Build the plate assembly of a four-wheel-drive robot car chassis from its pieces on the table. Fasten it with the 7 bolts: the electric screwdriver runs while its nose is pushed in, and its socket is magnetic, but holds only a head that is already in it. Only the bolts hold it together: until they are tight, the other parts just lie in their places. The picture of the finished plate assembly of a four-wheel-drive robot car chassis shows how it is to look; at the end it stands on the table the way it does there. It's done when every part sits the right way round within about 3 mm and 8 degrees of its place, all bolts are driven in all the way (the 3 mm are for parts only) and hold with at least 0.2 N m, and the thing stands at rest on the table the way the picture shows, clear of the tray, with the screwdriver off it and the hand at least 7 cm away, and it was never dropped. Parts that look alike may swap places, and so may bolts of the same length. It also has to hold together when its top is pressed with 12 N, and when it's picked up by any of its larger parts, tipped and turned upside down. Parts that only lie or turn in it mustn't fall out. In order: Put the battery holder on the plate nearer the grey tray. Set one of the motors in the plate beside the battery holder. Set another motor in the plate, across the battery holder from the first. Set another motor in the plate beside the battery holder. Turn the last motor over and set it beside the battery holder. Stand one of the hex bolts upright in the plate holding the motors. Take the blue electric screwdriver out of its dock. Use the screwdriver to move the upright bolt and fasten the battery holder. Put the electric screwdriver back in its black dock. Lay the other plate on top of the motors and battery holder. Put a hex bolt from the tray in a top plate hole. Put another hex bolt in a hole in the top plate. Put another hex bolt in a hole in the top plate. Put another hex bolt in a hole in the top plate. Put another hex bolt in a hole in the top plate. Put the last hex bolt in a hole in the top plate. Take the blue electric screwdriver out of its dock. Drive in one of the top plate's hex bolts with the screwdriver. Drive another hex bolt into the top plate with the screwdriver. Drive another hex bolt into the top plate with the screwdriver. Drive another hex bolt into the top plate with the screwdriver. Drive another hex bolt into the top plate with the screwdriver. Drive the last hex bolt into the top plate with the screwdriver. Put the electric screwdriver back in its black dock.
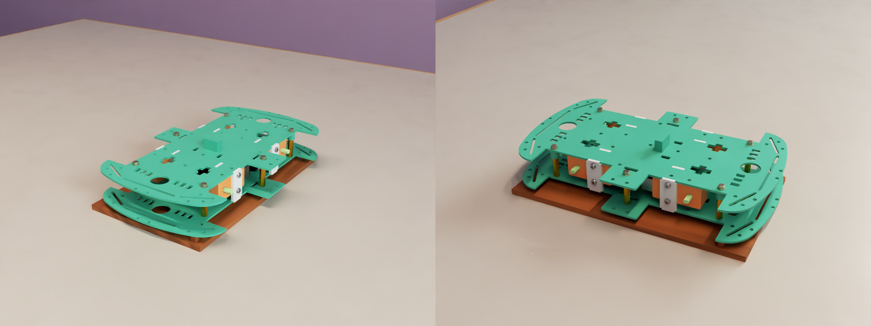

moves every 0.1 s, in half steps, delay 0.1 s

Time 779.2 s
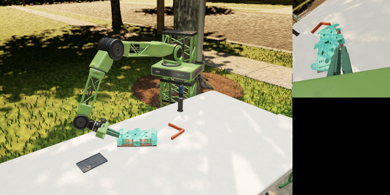C524 R463702559592538505502507400006e447587609

R517506526489478477500
R512504516492486485500
R506502511497492492500
hold
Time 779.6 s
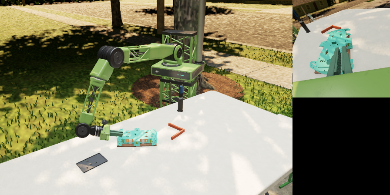C524 R467703564596524515516497401006e447594607

hold
hold
R500500500
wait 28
R500504500
R500508500
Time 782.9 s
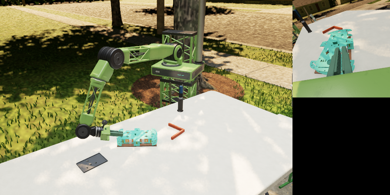C524 R467703564596524516517497402006e447594607

R500512500
R500514500
R500512500
R500508500
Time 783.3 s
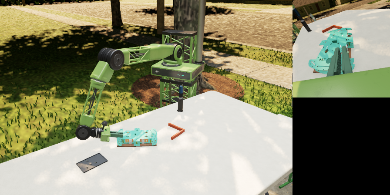C524 R467706564596524516517497402006e447597607

R500506500
R500506500
R500504500
hold
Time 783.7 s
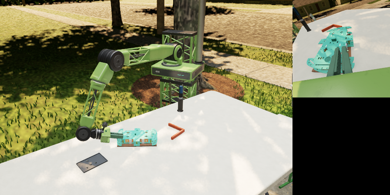C524 R467707564596524516517497402006e447598607

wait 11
R500502500
hold
R500502500
R500502500
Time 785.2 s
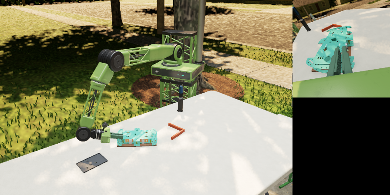C524 R467707564596524516517497402006e447598607

R500504500500500500514
R500502500500500500505
hold
hold
